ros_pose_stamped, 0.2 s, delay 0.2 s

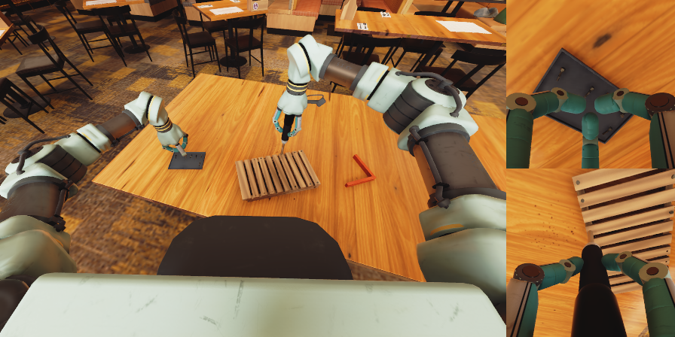R 586 -110 176, -1 3 -100, -87 50 3, 22, tips 0 -17 146, 20 11 146, -16 8 146. L 587 323 46, 12 -5 -99, 92 -37 13, 12, tips 0 14 132, 12 -7 133, -12 -7 133. Base. Camera 100 3 598, 58 1 -81, 2 -100 0
right_pose: {position: {x: 0.5856, y: -0.1103, z: 0.1760}, orientation: {x: -0.502, y: 0.865, z: 0.017, w: 0.001}}
right_gripper: {position: 0.0218}
right_thumb: {thumb_x: 0.0000, thumb_y: -0.0168, thumb_z: 0.1456}
right_index: {index_x: 0.0196, index_y: 0.0108, index_z: 0.1463}
right_middle: {middle_x: -0.0156, middle_y: 0.0079, middle_z: 0.1465}
left_pose: {position: {x: 0.5870, y: 0.3231, z: 0.0459}, orientation: {x: 0.826, y: 0.560, z: 0.038, w: 0.054}}
left_gripper: {position: 0.0117}
left_thumb: {thumb_x: 0.0000, thumb_y: 0.0136, thumb_z: 0.1324}
left_index: {index_x: 0.0122, index_y: -0.0072, index_z: 0.1327}
left_middle: {middle_x: -0.0119, middle_y: -0.0072, middle_z: 0.1326}
base: {forward: 0.0000, left: 0.0000, turn_left: 0.000}

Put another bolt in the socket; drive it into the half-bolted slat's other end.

right_pose: {position: {x: 0.5856, y: -0.1117, z: 0.1695}, orientation: {x: -0.502, y: 0.865, z: 0.017, w: 0.000}}
right_gripper: {position: 0.0069}
right_thumb: {thumb_x: 0.0020, thumb_y: 0.0002, thumb_z: 0.1371}
right_index: {index_x: -0.0092, index_y: -0.0051, index_z: 0.1265}
right_middle: {middle_x: 0.0086, middle_y: -0.0019, middle_z: 0.1315}
left_pose: {position: {x: 0.5872, y: 0.3229, z: 0.0458}, orientation: {x: 0.826, y: 0.560, z: 0.038, w: 0.053}}
left_gripper: {position: 0.0118}
left_thumb: {thumb_x: 0.0000, thumb_y: 0.0137, thumb_z: 0.1324}
left_middle: {middle_x: -0.0117, middle_y: -0.0071, middle_z: 0.1326}
base: {forward: 0.0000, left: 0.0002, turn_left: 0.000}
